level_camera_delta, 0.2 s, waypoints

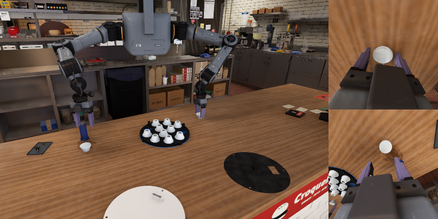R -402 451 900, 3 100 -5, -100 4 9, 63. L 252 565 1285, 0 100 -1, -25 1 97, 72. Base. Camera 597, 0 38 92, 100 0 0

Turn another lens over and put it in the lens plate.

R500500500 L500500500500500500466 B500500500
